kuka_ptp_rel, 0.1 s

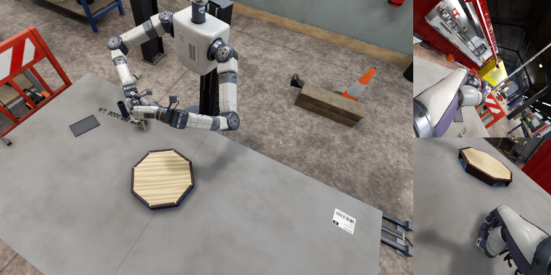R joints 69 30 -93 95 69 -39 21, 515 17 -6, -16 13 -98, 63 77 -1, 0, tips 18 39 104, 19 55 106, 6 44 66, -10 41 59, -21 40 53. L joints 45 39 -17 96 112 -44 42, 608 149 413, -10 -99 8, -99 9 -14, 0, tips 36 -63 103, 20 -36 70, 6 -34 70, -9 -31 65, -22 -29 64. Torso joints 626. Base. Camera 856 764 1048, -42 -34 -84, -68 73 5

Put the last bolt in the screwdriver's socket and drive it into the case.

R: SET_thumb({thumb_x 0.0, thumb_y 1.2, thumb_z 0.1})
